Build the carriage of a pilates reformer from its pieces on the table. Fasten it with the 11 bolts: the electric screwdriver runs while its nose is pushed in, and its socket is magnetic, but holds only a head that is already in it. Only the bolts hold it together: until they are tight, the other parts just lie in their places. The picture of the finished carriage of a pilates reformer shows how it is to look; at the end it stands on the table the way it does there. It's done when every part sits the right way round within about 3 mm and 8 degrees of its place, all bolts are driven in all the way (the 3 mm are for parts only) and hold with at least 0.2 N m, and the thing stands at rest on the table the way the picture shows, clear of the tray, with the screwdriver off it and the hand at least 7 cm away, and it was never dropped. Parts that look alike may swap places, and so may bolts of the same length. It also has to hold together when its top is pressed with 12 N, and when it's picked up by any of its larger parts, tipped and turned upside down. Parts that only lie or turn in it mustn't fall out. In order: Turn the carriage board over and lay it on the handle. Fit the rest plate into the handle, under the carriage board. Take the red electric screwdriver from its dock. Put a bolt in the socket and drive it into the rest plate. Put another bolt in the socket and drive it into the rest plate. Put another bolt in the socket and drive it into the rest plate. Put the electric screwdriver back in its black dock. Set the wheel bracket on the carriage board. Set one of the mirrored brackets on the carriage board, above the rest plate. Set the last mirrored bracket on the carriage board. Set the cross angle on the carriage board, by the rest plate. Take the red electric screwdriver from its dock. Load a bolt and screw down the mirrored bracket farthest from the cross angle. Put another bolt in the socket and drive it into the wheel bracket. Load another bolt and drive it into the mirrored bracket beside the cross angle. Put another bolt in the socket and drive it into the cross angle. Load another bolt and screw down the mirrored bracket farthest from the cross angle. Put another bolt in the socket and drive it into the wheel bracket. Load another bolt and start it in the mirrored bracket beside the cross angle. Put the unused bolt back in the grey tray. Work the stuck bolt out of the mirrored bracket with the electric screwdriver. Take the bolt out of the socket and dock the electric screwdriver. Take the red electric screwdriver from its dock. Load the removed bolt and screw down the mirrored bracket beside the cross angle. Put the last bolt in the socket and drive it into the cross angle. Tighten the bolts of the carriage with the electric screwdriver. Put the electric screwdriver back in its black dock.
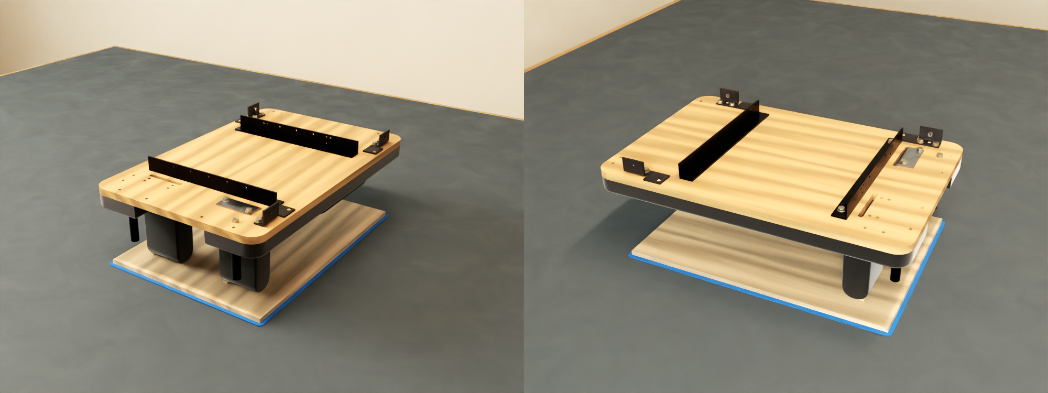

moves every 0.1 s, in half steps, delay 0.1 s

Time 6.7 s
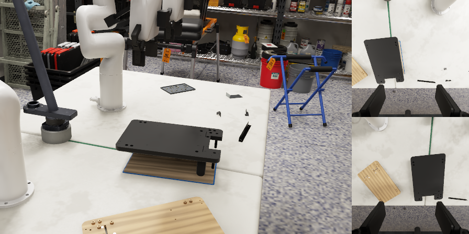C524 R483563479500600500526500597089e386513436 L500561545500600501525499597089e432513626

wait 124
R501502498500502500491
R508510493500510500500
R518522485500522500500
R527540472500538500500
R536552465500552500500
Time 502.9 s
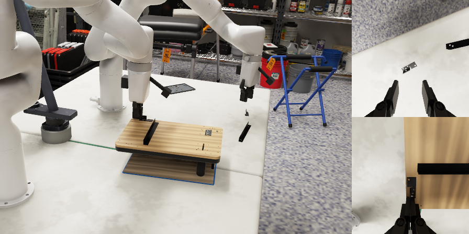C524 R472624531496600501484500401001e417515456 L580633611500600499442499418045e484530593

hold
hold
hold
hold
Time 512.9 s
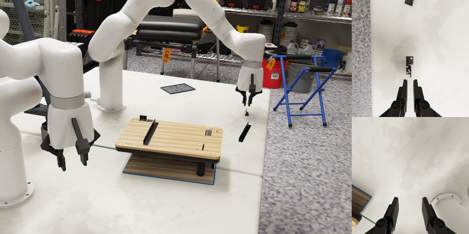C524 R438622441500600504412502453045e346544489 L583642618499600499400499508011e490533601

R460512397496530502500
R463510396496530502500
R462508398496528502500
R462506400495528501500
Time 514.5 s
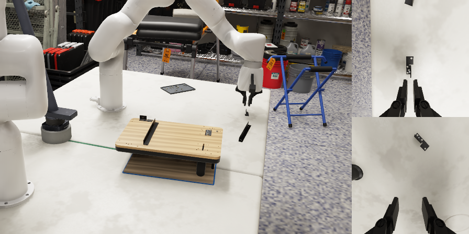C524 R407631356501600502407500537045e396512441 L583642618499600499400499508011e490533601

R461508411497528501500
R466508423499524502500
R474508441499516502500
R484506456498512499500
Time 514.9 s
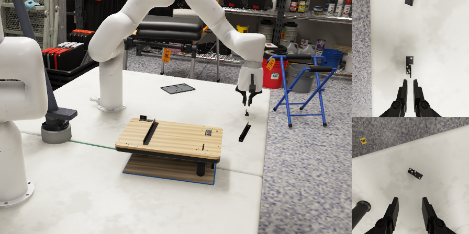C524 R400633341500600501415499552045e398515427 L583642618499600499400499508011e490533601

R492502474
R496500491499502502500
R501500498499500502500
hold
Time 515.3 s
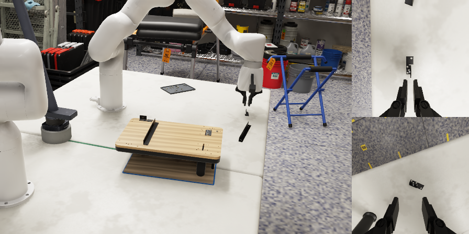C524 R399633336500600501417500555045e398516424 L583642618499600499400499508011e490533601

hold
hold
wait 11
L500504500
L498510499
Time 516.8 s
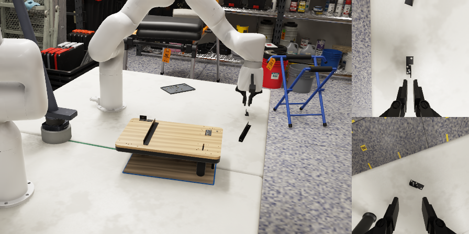C524 R399633336500600500417500556045e398516425 L583642618499600499400499508011e490533601

L498520499
L498526499
L497526501
L498520499
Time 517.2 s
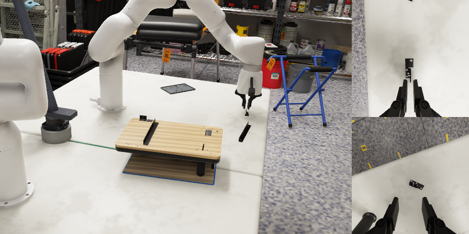C524 R399633336500600500417500556045e398516425 L582647618499600499400499508011e491535601

L502512501
hold
hold
L500500500501500498489
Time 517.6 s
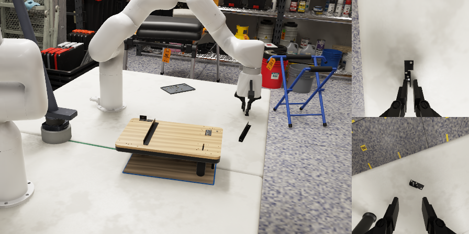C524 R399633336500600500417500556045e398516425 L583648618499600499400499508011e492536601

hold
L498500499500500500500
hold
hold
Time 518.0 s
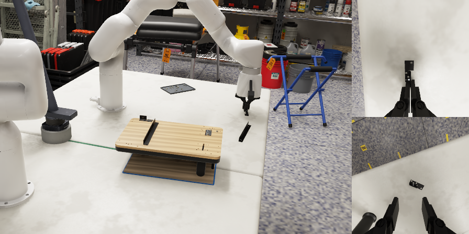C524 R399633336500600500417500556045e398516425 L582648618499600500400499508001e492536601

hold
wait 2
L502498501
L502492501
L500484500
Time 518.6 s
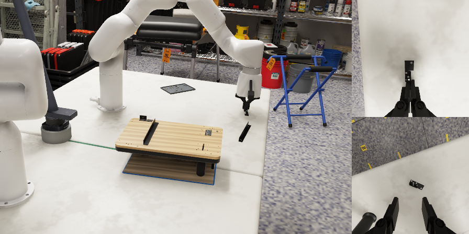C524 R399633336500600500417500556045e398516425 L583648618499600500400499508001e492535601

L500474500
L500470500
L500474500
L500480500
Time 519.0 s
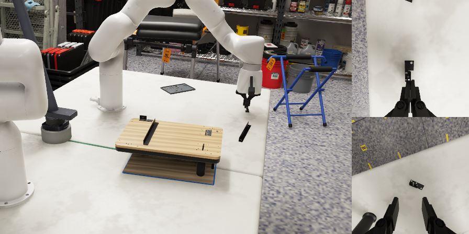C524 R399633336500600500417500556045e398516425 L582643618500600500400500508001e490533601

L500490500
L502496501
hold
L500500500
